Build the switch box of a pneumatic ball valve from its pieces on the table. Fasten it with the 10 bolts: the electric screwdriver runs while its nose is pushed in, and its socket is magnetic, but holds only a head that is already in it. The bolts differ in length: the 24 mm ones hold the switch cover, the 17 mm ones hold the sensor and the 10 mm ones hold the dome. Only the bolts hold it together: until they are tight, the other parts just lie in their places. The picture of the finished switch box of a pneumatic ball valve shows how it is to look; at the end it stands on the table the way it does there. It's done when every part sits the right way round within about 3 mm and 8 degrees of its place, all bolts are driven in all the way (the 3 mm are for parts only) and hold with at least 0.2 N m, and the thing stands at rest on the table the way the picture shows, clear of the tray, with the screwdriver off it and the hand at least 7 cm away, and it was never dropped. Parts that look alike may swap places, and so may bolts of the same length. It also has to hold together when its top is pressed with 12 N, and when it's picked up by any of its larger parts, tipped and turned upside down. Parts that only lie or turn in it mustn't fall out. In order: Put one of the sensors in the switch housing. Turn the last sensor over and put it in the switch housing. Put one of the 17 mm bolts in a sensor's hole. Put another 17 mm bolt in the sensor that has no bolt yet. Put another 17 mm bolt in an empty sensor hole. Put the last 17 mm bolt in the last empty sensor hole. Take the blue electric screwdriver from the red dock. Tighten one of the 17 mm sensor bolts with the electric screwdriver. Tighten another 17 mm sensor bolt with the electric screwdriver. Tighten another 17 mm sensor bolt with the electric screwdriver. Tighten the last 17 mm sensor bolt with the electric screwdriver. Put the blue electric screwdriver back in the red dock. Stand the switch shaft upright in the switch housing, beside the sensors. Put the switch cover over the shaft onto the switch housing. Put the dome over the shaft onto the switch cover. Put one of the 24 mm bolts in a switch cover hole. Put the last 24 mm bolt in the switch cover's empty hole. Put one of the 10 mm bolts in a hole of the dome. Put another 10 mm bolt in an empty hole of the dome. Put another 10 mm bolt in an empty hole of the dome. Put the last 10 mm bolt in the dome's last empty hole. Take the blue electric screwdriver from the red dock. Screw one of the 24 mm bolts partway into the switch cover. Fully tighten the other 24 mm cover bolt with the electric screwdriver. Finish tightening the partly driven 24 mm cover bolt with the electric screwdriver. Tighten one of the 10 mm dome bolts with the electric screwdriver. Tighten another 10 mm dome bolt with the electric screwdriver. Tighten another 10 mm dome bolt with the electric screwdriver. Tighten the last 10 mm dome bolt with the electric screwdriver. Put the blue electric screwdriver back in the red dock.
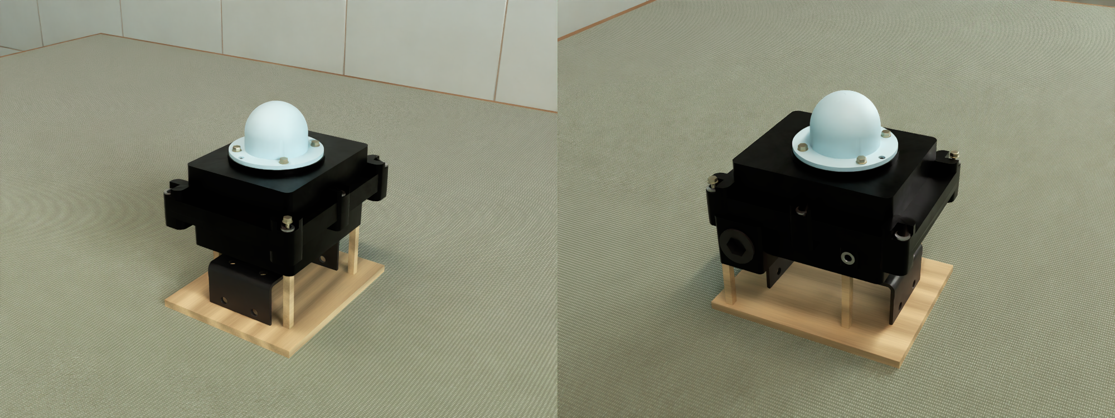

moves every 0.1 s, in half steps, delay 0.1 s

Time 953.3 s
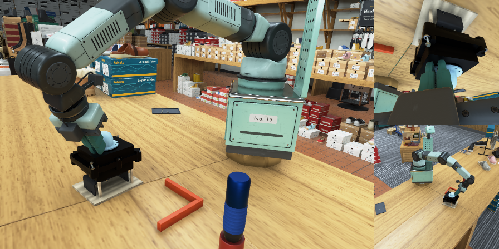C518 R451561393516585550402506521006e491474417

hold
R500502500
hold
R500502500
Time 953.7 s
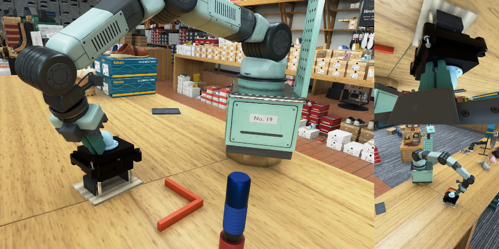C518 R451562393516585550402506521006e491475417

hold
hold
hold
hold
R500500500
